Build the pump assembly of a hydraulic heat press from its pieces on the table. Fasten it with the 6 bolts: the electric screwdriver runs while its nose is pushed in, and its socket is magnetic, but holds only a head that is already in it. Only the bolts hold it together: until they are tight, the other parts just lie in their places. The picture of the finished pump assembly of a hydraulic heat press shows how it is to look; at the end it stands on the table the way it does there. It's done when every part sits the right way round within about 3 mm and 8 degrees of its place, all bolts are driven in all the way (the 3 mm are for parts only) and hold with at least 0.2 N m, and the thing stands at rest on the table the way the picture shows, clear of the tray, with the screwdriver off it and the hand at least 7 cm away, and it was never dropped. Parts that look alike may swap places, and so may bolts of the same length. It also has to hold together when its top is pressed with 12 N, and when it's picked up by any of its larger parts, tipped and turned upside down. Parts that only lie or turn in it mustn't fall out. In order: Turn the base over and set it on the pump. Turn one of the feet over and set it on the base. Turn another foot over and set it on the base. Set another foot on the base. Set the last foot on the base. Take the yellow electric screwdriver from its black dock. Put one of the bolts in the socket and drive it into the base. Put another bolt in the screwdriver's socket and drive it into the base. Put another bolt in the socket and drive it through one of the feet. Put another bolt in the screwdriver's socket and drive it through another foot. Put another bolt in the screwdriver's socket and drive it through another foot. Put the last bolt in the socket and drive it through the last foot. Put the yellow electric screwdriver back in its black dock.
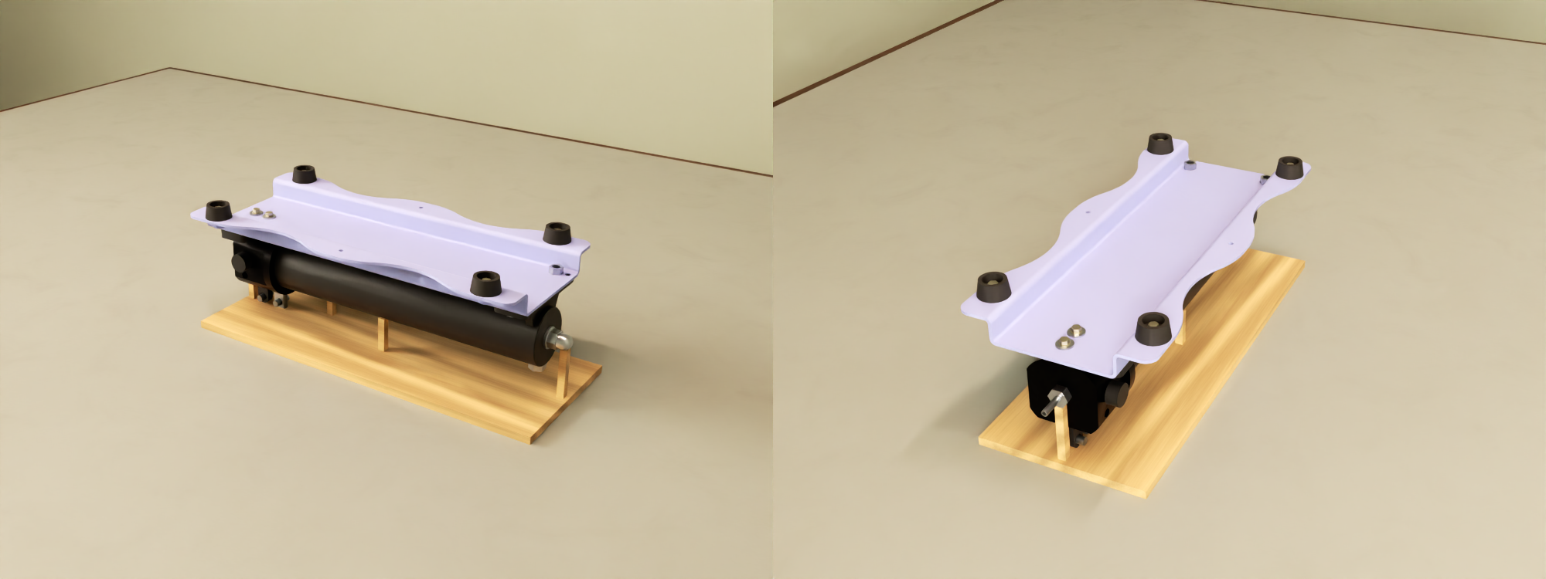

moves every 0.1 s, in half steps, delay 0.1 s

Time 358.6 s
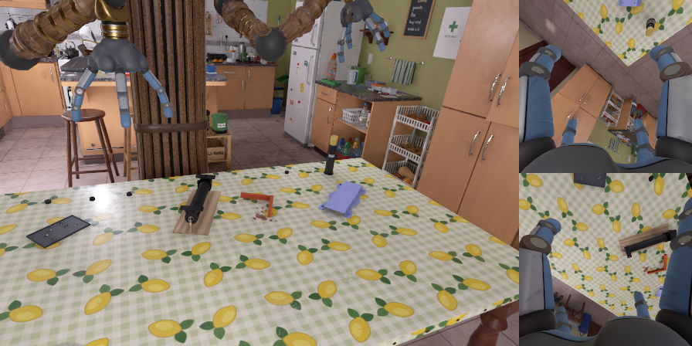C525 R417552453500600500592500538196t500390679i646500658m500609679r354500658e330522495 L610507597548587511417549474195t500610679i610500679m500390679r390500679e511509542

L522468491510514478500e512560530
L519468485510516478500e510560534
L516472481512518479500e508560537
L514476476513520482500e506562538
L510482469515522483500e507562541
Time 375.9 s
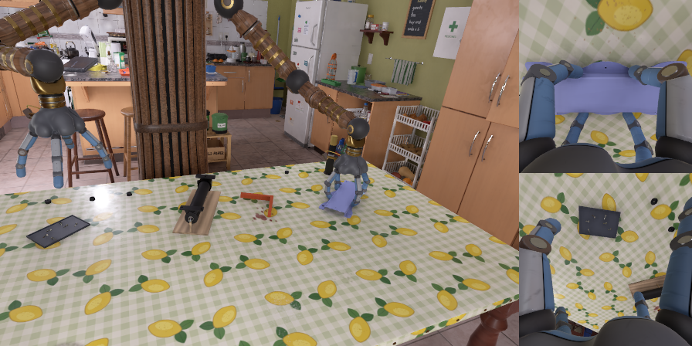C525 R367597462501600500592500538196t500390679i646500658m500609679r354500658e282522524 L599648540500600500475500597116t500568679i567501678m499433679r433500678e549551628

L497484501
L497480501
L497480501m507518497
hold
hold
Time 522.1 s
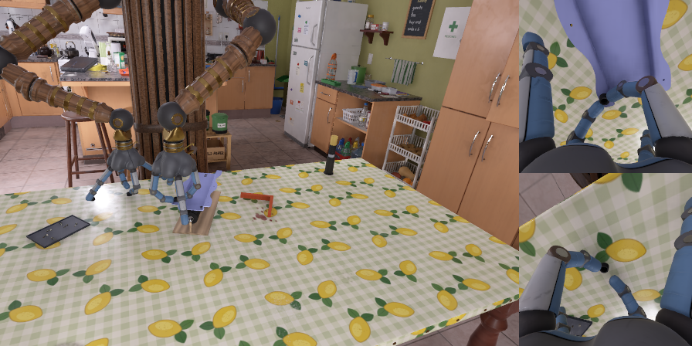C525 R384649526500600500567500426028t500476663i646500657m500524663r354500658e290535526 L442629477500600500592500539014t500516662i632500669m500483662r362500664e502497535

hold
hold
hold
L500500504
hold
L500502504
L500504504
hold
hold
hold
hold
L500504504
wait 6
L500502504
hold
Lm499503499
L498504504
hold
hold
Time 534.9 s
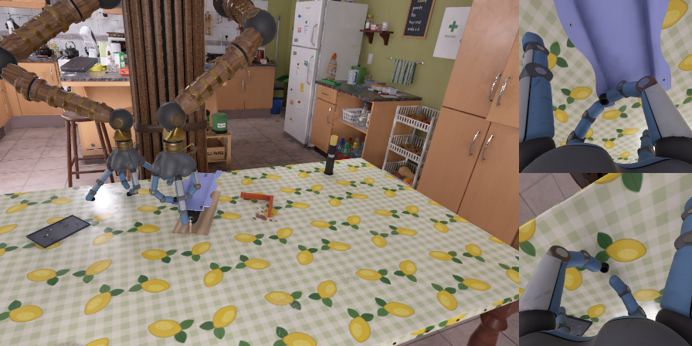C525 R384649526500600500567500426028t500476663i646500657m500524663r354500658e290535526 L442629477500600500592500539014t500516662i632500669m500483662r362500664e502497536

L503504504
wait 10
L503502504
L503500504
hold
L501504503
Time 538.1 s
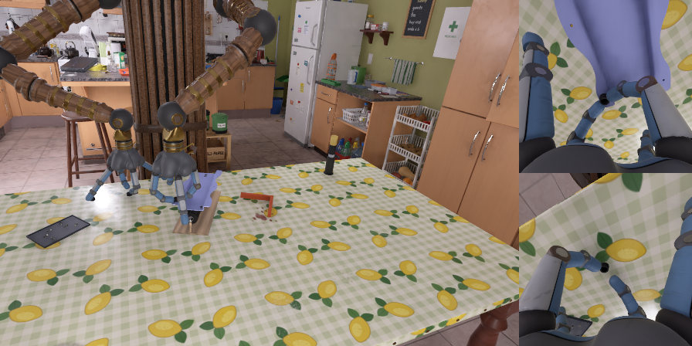C525 R384649526500600500567500426028t500476663i646500657m500524663r354500658e290535526 L442629477500600500592500539014t500516662i632500669m500483662r362500664e502497535

Lm500502499
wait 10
L498500504
hold
L499504502
hold
hold
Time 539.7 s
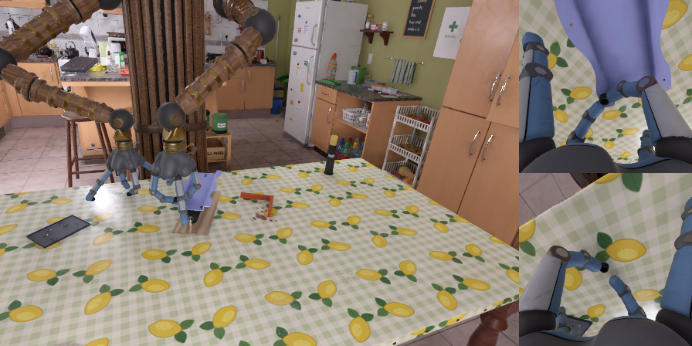C525 R384649526500600500567500426028t500476663i646500657m500524663r354500658e290535525 L442629477500600500592500539014t500516662i632500669m500483662r362500664e502497535

hold
hold
hold
hold
hold
hold
hold
hold
hold
hold
L501502503
L501500503
L501502503
L501504503
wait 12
L502500505
L502502505
L502504505m501503499
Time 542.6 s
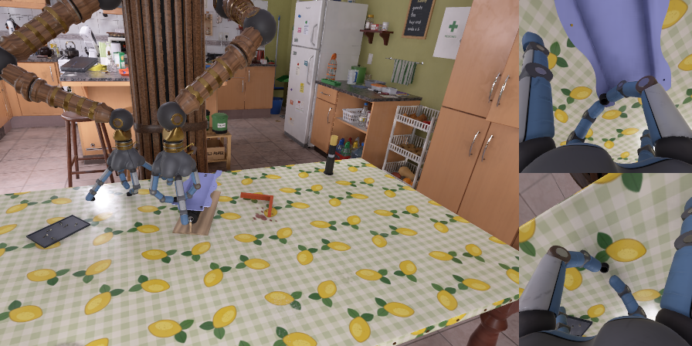C525 R384649526500600500567500426028t500476663i646500657m500524663r354500658e290535525 L442629477500600500592500539014t500516662i632500669m499483662r362500664e502497535

L502506505
hold
hold
hold
hold
hold
hold
hold
hold
hold
hold
hold
L503504504
L501502503
hold
L501504503
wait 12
L501502503
L500500504
L500502504
L500504504
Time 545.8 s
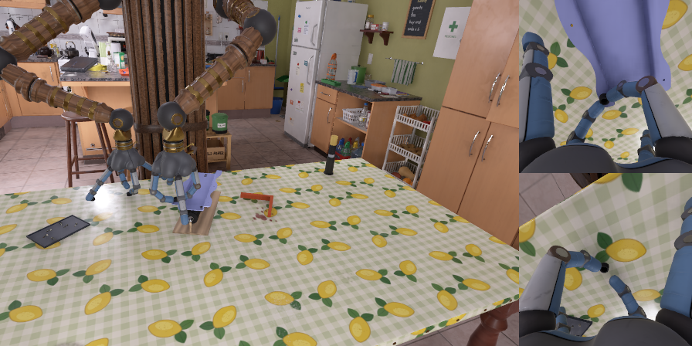C525 R384649526500600500567500426028t500476663i646500657m500524663r354500658e290535525 L442629477500600500592500539014t500516662i632500669m500483662r362500664e502497535

hold
hold
hold
hold
hold
hold
hold
hold
hold
hold
hold
hold
L503500504
L503502504
L501504503
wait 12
L500500504
L500502504
L498506504
hold
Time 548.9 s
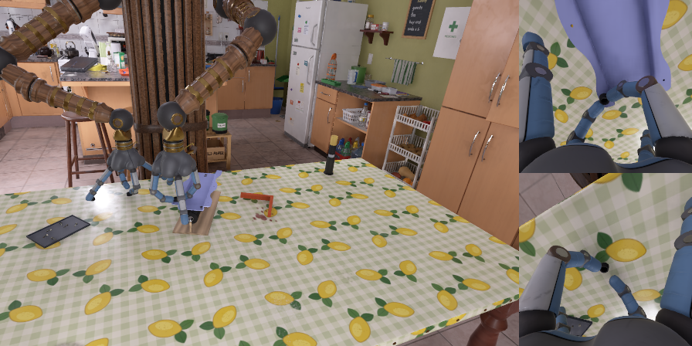C525 R384649526500600500567500426028t500476663i646500657m500524663r354500658e290535525 L442629477500600500592500539014t500516662i632500669m500483662r362500664e502497536

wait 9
L501502503
L499500502
L499502502
L499504502
L501506503
Lm500502500
hold
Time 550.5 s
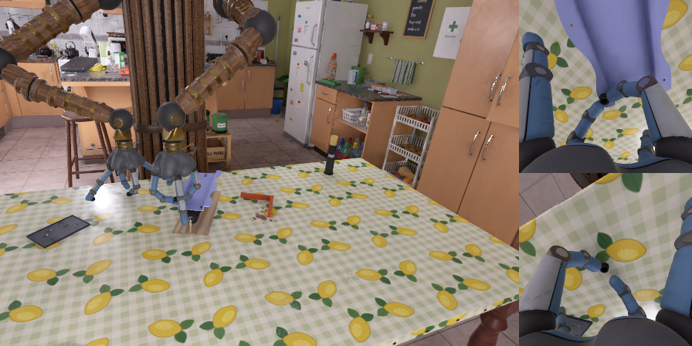C525 R384649526500600500567500426028t500476663i646500657m500524663r354500658e290535525 L442629477500600500592500539014t500516662i632500669m500483662r362500664e502497536

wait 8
L499504502
L499500502e490502497
hold
L501504503
hold
hold
Lm499502499
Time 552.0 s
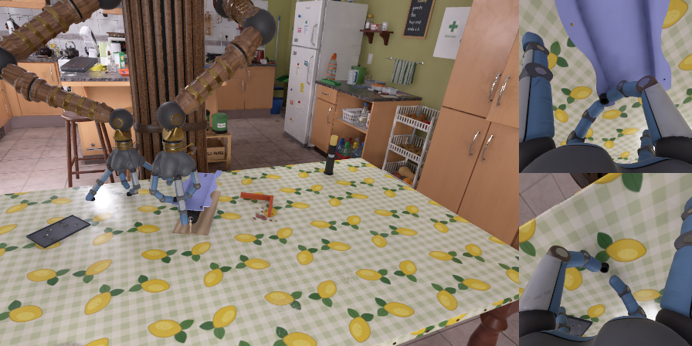C525 R384649526500600500567500426028t500476663i646500657m500524663r354500658e290535526 L442629477500600500592500539014t500516662i632500669m500483662r362500664e502497535

hold
hold
hold
hold
hold
hold
hold
hold
hold
L503500504
hold
L501504503
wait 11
L501500503
hold
L501504503
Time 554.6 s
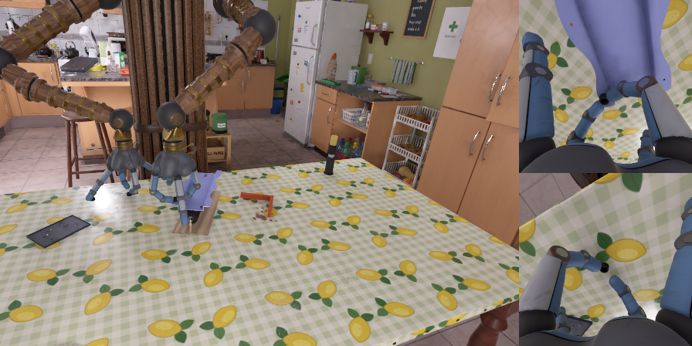C525 R384649526500600500567500426028t500476663i646500657m500524663r354500658e290535526 L442629477500600500592500539014t500516662i632500669m500483662r362500664e502497535

hold
L501504503
hold
hold
hold
hold
hold
hold
hold
hold
hold
L501502503
hold
L501504503
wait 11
L503500504
hold
L501504503m499502499
hold
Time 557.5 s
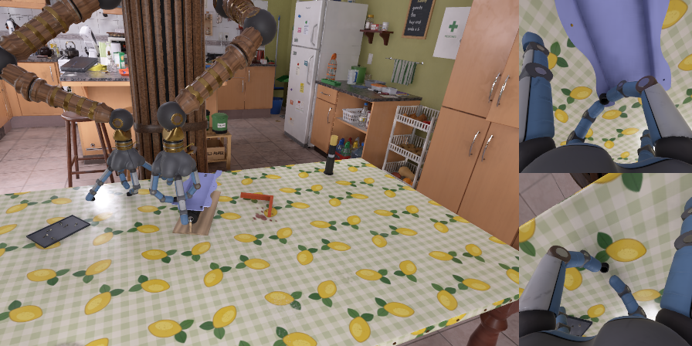C525 R384649526500600500567500426028t500476663i646500657m500524663r354500658e290535526 L442629477500600500592500539014t500516662i632500669m500483662r362500664e502497536

L501504503
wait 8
L501502503
L502500501
L502502501
L501504503
hold
L501506503
hold
hold
hold
hold
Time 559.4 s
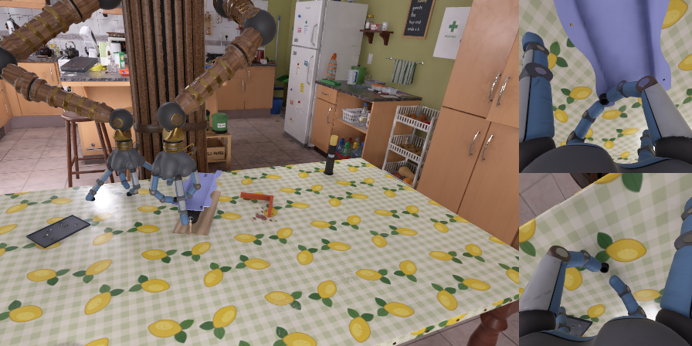C525 R384649526500600500567500426028t500476663i646500657m500524663r354500658e290535526 L442629476500600500592500539014t500516662i632500669m500483662r362500664e502497536

hold
hold
hold
L501504503
L501502503
hold
hold
L501504503
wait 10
L502502505
hold
L503504504
L503506504
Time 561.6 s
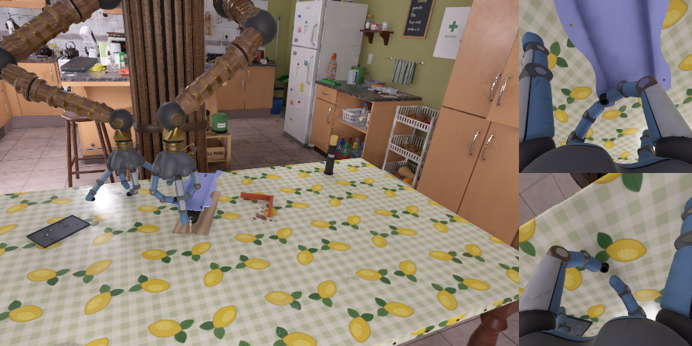C525 R384649526500600500567500426028t500476663i646500657m500524663r354500658e290535526 L442629477500600500592500539014t500516662i632500669m500483662r362500664e502497536

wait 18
Lm500503500
hold
hold
hold
hold
hold
hold
hold
hold
hold
hold
hold
hold
hold
hold
hold
Lm501502499
hold
hold
hold
hold
Lm501503500
hold
hold
hold
hold
hold
hold
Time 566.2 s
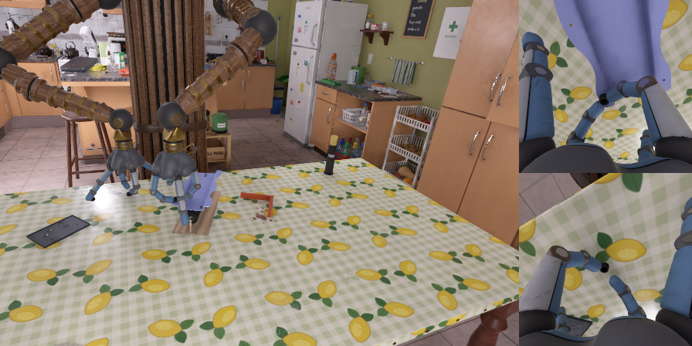C525 R384649526500600500567500426028t500476663i646500657m500524663r354500658e290535526 L442629477500600500592500539014t500516662i632500669m500483662r362500664e502497536

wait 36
Li505500496
R501502503 L500504504i503500498m501501500
R500508500 L500502504t500501500i501500500m500501500
R500514500 Lm500499500
R499518502 L500500504t500502500m500498500
R499516502 L500498504t500503500m500497500
R501510503 L500494504t500504500m500496500e493498497
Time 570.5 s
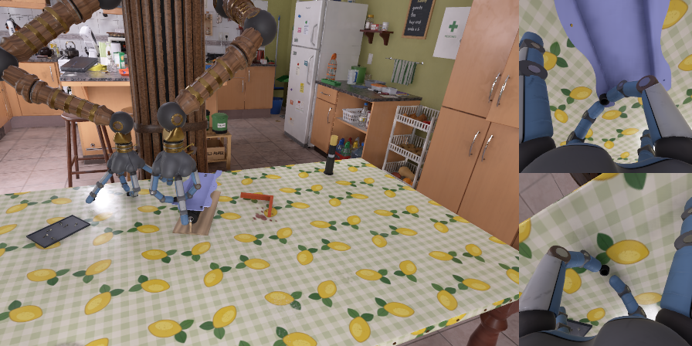C525 R384652526500600500567500426028t500476663i646500657m500524663r354500658e291536526 L442629477500600500592500539015t500517661i632500669m500482661r362500664e502497536

R501504503t500505500m500495500 L501490503t500505500m500495500
L502488501t500504501i506500496m500497501r497500497
L502486501i510500493m500498501r495500495
Rt500504500m500495500 L500482500t500501501i510500492r494500495
Rt500504501 L500478500i507500494r495500496
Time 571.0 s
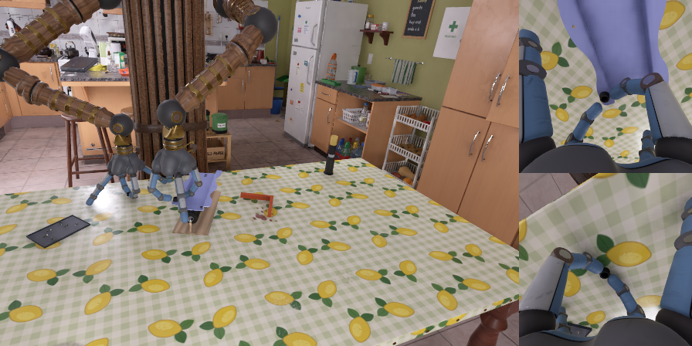C525 R384654526500600500567500426019t500481662i646500657m500519662r354500658e291537526 L442627477500600500592500539026t500523662i638500665m500477662r360500663e503495535

Rt500504501m500496501 L501476503i505500496m500499501r497500498
R500498500t500500499i499500501m500499499r501500501 L501474503i504500496r499500499
R500494500t500500498i494500505m500498497r506500505 L502476501e499486497
R497488501t500503498i493500506m500495497r508500506 L502482501
R499482502i492500506m500496498r508500506 L500486504
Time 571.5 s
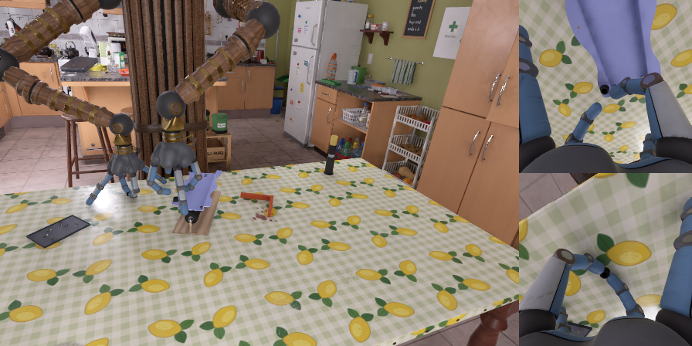C525 R384653525500600500567500426015t500483662i645500659m500517662r356500659e291537526 L442621476500600499592500539028t500523663i645500658m500476663r355500658e504491535

R501482503i492500506m500496499r507500505 L500490504
R501484503i493500505 L503492504
R502490501r504500503 L503494504
Ri497500502r503500502
R501498503
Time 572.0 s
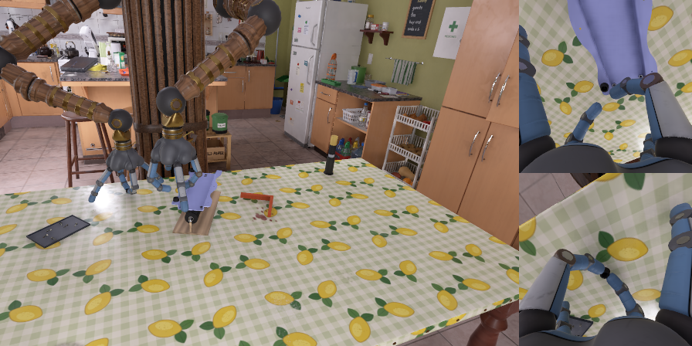C525 R384649525500600500567500426014t500484663i633500667m500517663r366500667e290535526 L442618477500600500592500539028t500524663i646500658m500476663r354500658e505489535

Rm500496497
hold
hold
hold
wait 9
R501490503 L507498508
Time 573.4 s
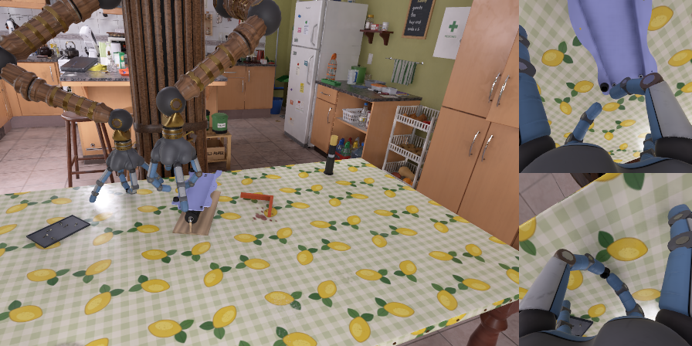C525 R384649525500600500567500426013t500484663i632500668m500517663r368500668e290535526 L442618477500600500592500539028t500524663i646500658m500476663r354500658e505489535

R504480502 L517496515500498500500
R518470495 L533494527
R536460486 L547492541500496500500e544482515
R553452473 L563492553
R563446462e548494457 L576492564502496501500
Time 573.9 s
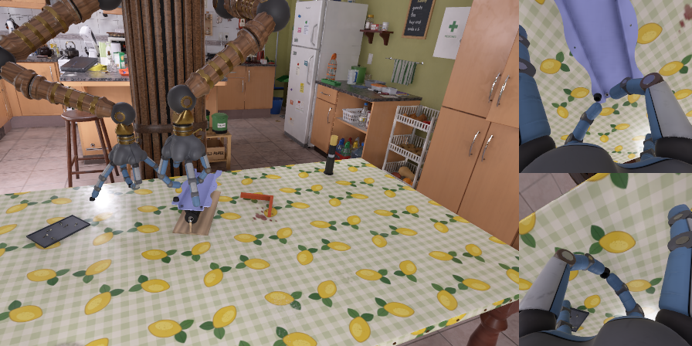C525 R389642523500600500567500426013t500484663i632500668m500517663r368500668e291534523 L450617483500600499591500541028t500523663i646500658m500476663r354500658e512486538

R568442460 L580488570502494501500e587496549
R570444461 L576482568500494500500
R572444462500498500500 L576484568
R573444460 L579486567502496501500
R575454456 L580488568502494501500e565476554
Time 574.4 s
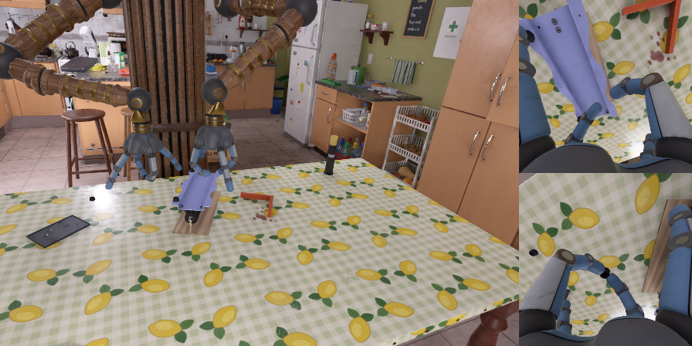C525 R409626511500600500568500426013t500484663i632500668m500517663r368500668e306532512 L472614502500600499590500545028t500524663i646500658m500476663r354500658e535480551

R580466454e578498458 L580488568503494499500
R583484453 L582490564501496498500e574504576
R583498453 L584494565502496501500
R584498452 L582490564502494501500
R580500454 L576494568500494500500
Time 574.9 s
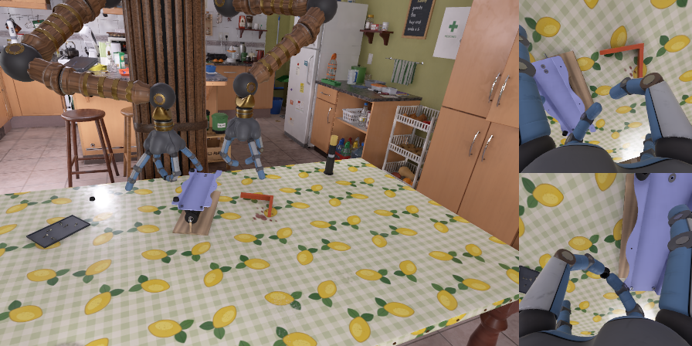C525 R431620497499600501568501426013t500484663i632500668m500517663r368500668e327531502 L495611520500600500587500549028t500524663i646500658m500476663r354500658e556477571

R582498451e586496473 L573488569500494500500e545474568
R582500451 L573484569
R582498451498498499500 L573484564501496498500e546500593
R583496453e592486489 L573488560501494498500
R578500458 L575490561502494501500e531490582
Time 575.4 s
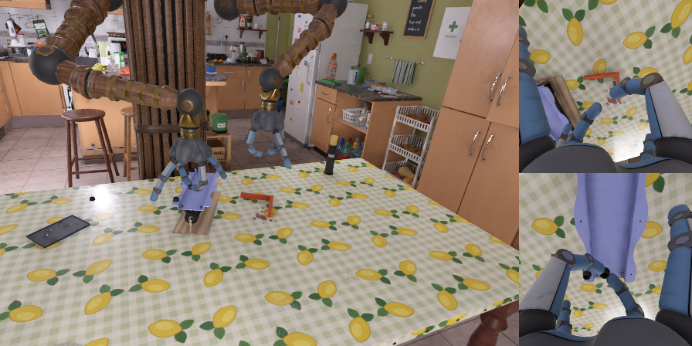C525 R455621484499600501568502427013t500484663i632500668m500517663r368500668e351531496 L516608539500600499585500553028t500524663i646500658m500476663r354500658e570471595

R566506461 L575488561502496501500e531500595
R538526476 L573492564500494500500e529512605
R512532488e524514510 L577488562501494498500
R498528495 L576488564501496498500
R495520497 L574488563500496500500e509494596
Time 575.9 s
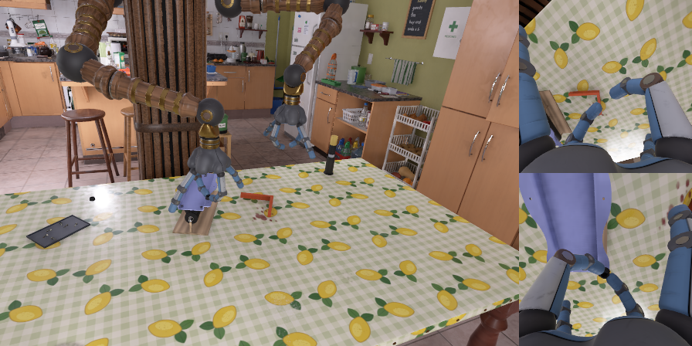C525 R468626477499600501568501427013t500484663i632500668m500517663r368500668e369528497 L538606556500600500582500557028t500524663i646500658m500476663r354500658e578469623

R496506498 L578484564500494500500e507502605
L577488566500494500500
L573488564501494498500
L570488563501494498500
L570484563e489492577
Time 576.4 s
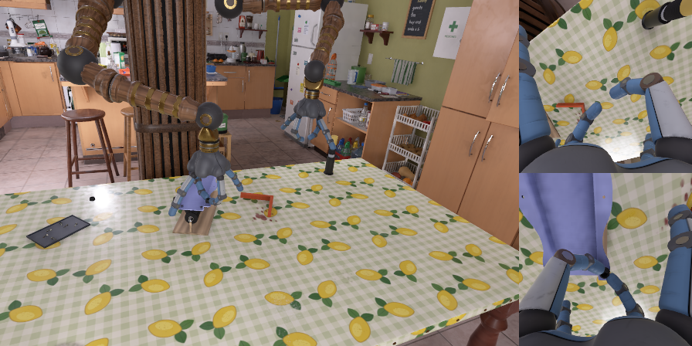C525 R468628477499600500568500427013t500484663i632500668m500517663r368500668e369530497 L559602574500600500579500561028t500524663i646500658m500476663r354500658e578465649

L571482565500496500500e487506587
L572484566500494500500
L578486564501494498500
L577488562501494498500
L574486558500494500500
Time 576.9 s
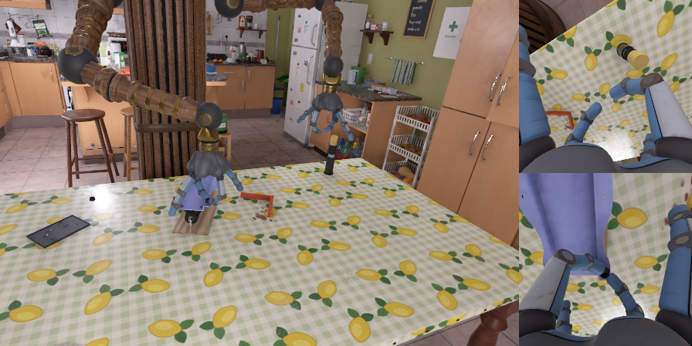C525 R468628477499600500568500427013t500484663i632500668m500517663r368500668e369530497 L581598592500600500576500565028t500524663i646500658m500476663r354500658e574462671

L562490555e487492531
L549492546501496498500
L532494531
L518496518
L506498510
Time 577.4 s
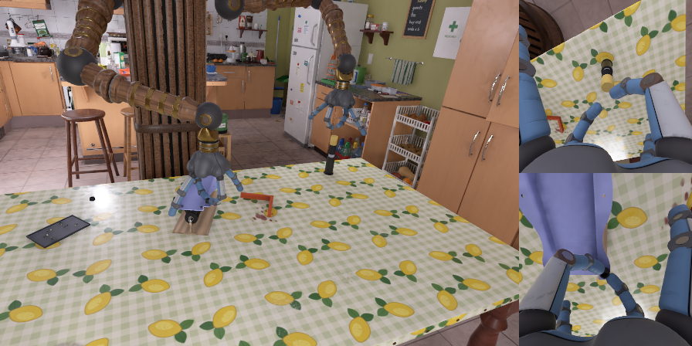C525 R468628476500600500568500427013t500484663i632500668m500517663r368500668e369531497 L595597604500600500574500567028t500524663i646500658m500476663r354500658e570460681

R497498501 L501498503
hold
hold
hold
hold
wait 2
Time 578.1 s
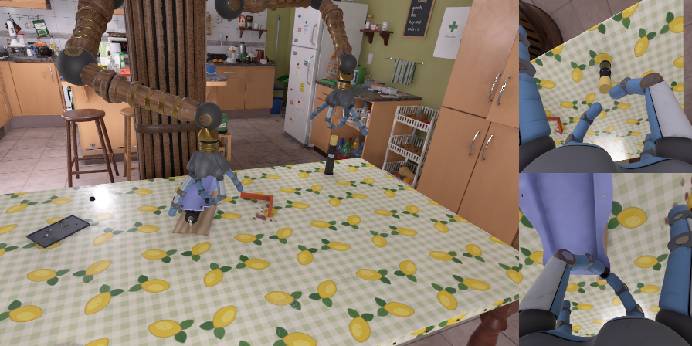C525 R468628476499600500568500427013t500484663i632500668m500517663r368500668e369531497 L596597604500600500574500567028t500524663i646500658m500476663r354500658e570460681

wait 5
R497500501
R497504501
R497506501
R497504501
Rm500496498
hold
hold
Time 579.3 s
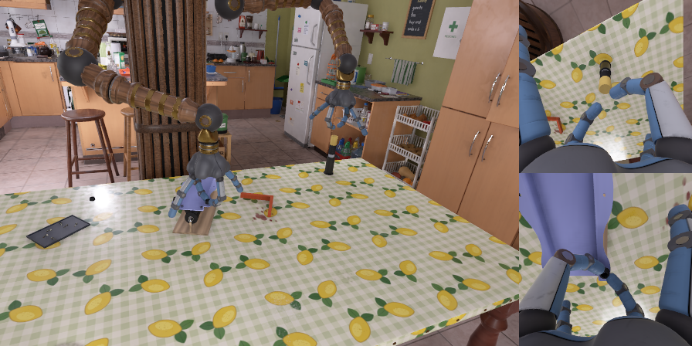C525 R468629476499600500568500427015t500483663i632500668m500517663r368500668e369531497 L596597604500600500574500567028t500524663i646500658m500476663r354500658e570460681

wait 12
Rt500502499m500498499
Rt500501500m500499500
Rt500499500m500501500
R499500502t500498500m500502500
Rt500497500m500503500
Rt500497500m500503500
Rt500493500i504500497m500507500r495500497
Rt500493500i509500494m500507500r491500494
Ri511500492r490500493
Rt500499500i508500494m500501500r492500494
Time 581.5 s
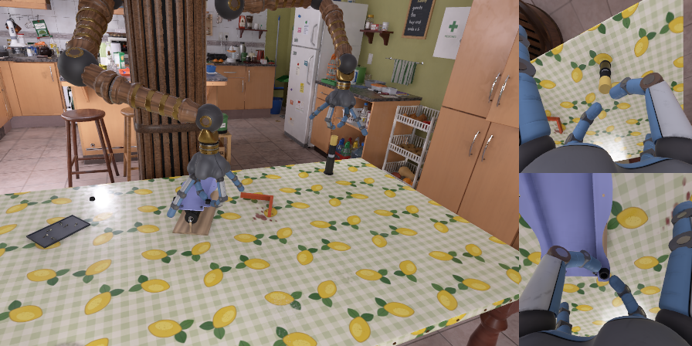C525 R468629476499600500568500427030t500475663i639500663m500524662r361500664e370531497 L596597604500600500574500567028t500524663i646500658m500476663r354500658e570460681

Rt500501500i504500496r495500495
Rt500502499i501500499m500497499r500500499
R497496501t500502499i498500502r503500502
R497488501i493500506r502500501
R493478501t500500501i502500498m500501501r495500496e500486496
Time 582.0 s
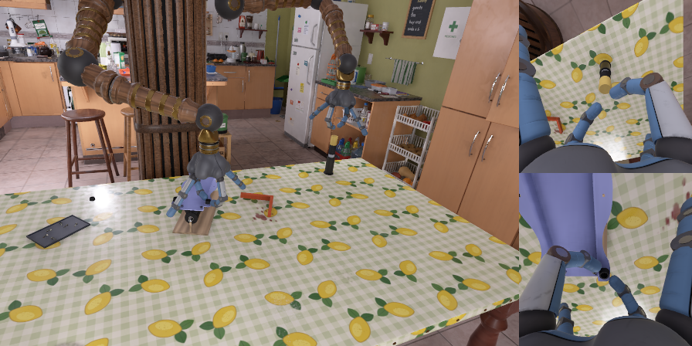C525 R468628476499600500568500427027t500477662i643500660m500523662r363500665e369531497 L596597604500600500574500567028t500524663i646500658m500476663r354500658e570460681

R483464503m500501501r494500495
R466460510r494500495
R439474521r494500494
R417488529e420504499
R406498532
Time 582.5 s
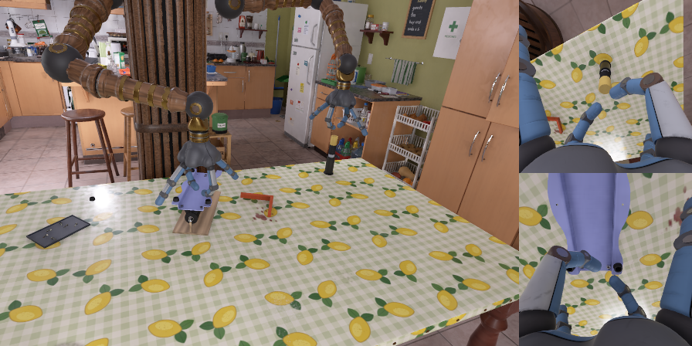C525 R458621479500600499568500427028t500476663i646500658m500524662r357500660e359529496 L596597604500600500574500567028t500524663i646500658m500476663r354500658e570460681

R405502531r498500499
R407504531e417504515
R410504530
R408504529
R406504532502502501500e417500524
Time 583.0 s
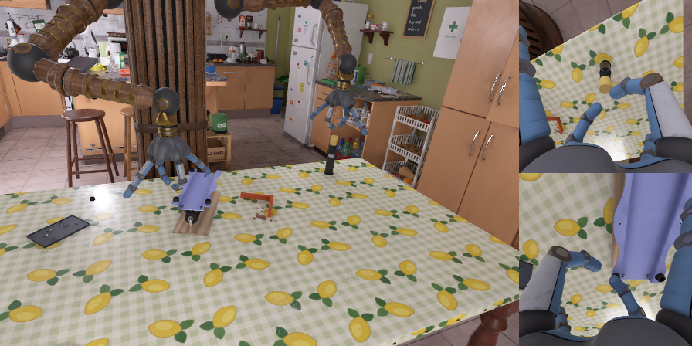C525 R433621488500600499568499427028t500476663i646500658m500524662r354500657e333531499 L596597604500600500574500567028t500524663i646500658m500476663r354500658e570460681

R404504533
R402510532
R406518530e423494534
R409526527
R413532529
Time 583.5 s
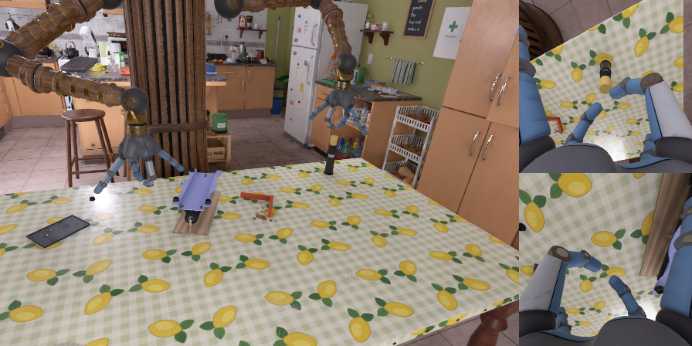C525 R407625496500600499568499426028t500476663i646500658m500524662r354500657e308530509 L596596604500600500574500567028t500524663i646500658m500476663r354500658e570460681

R414532530
R414528530e436486540
R414524531
R414524531
R412526531
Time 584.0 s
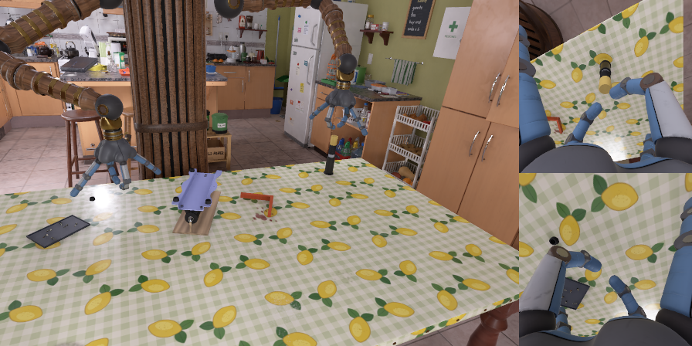C525 R383633504500600500568500426028t500476663i646500658m500524662r354500657e289528521 L596597604500600500574500567028t500524663i646500658m500476663r354500658e571460681

R407526531500500500500
R406528528e442474550
R412530526500502500500
R425532521
R450540516
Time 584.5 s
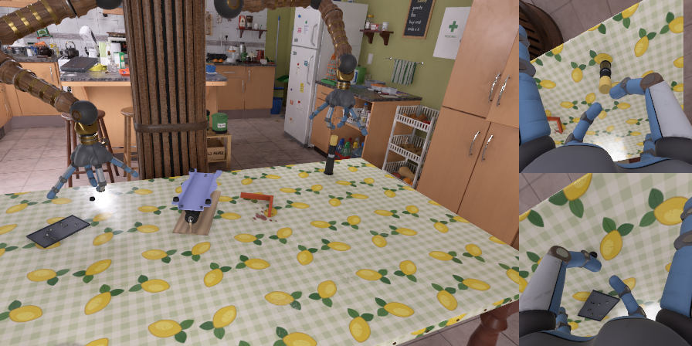C525 R359641512501600499567499426028t500476663i646500658m500524662r354500657e272522536 L596597604500600500574500567028t500524663i646500658m500476663r354500658e571460681

R471542508
R488532505
R496518503
R499506502
hold
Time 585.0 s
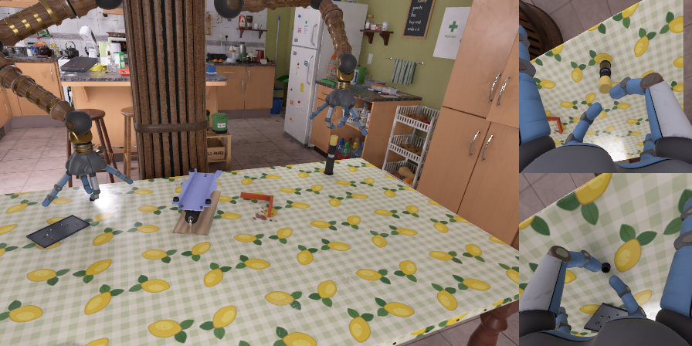C525 R354649513500600500567500426028t500476663i646500658m500524662r354500657e269524541 L596597604500600500574500567028t500524663i646500658m500476663r354500658e571460681

hold
hold
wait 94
R500502500
R500508500
R498514499
